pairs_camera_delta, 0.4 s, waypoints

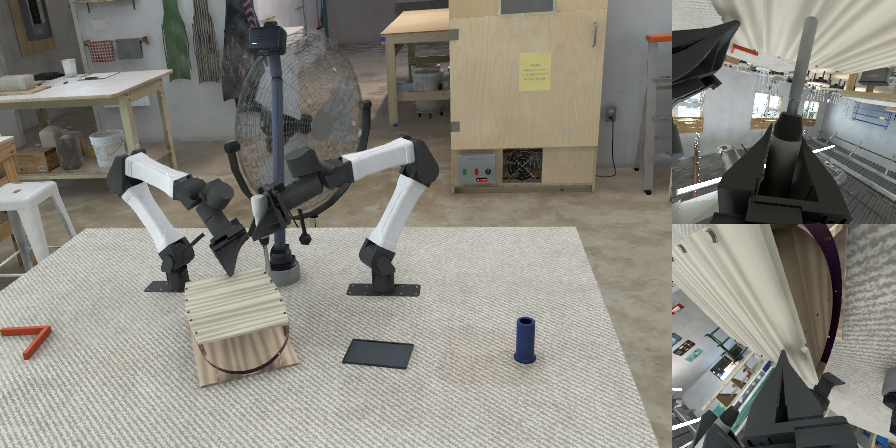R -274 124 1696, 57 78 -25, -3 33 94, 0. L -196 26 1590, -85 47 -24, 41 30 -86, 29. Camera 852, -8 -92 -37

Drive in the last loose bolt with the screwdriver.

R: position x=+0 y=+0 z=+0 rotation rx=-0.1 ry=+0.0 rz=+0.1 | L: position x=+7 y=+10 z=+5 rotation rx=+0.3 ry=-1.7 rz=+0.1 grip=-10
